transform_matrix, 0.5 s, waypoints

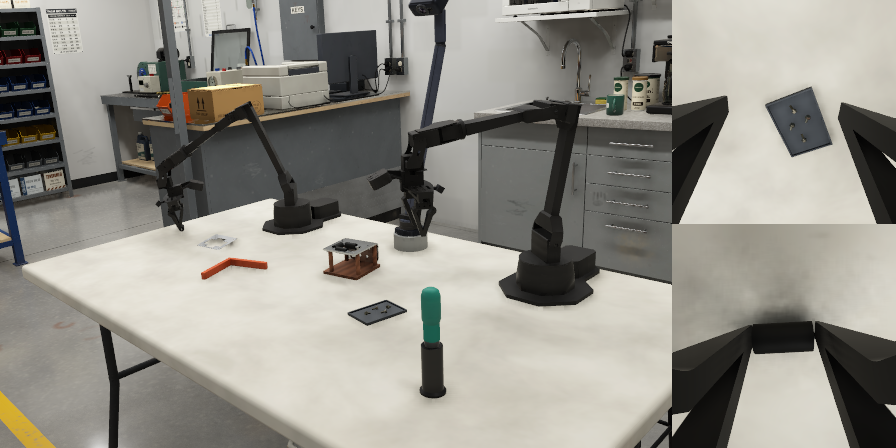R 324 -766 23, -11 7 -99, -53 -85 0, 35. L 307 286 187, 1 -1 -100, 60 80 0, 62. Camera 1430 1217 632, -65 -70 -28, -72 69 -6
right matrix: 0.843 -0.525 -0.114 0.324 -0.521 -0.851 0.071 -0.766 -0.134 -0.001 -0.991 0.023; gripper: 0.035
left matrix: -0.799 0.601 0.009 0.307 0.601 0.799 -0.010 0.286 -0.013 -0.003 -1.000 0.187; gripper: 0.062

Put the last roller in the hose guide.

right matrix: 0.841 -0.527 -0.120 0.325 -0.522 -0.850 0.078 -0.766 -0.143 -0.003 -0.990 0.030; gripper: 0.023
left matrix: -0.799 0.601 0.009 0.307 0.601 0.799 -0.010 0.286 -0.013 -0.002 -1.000 0.187
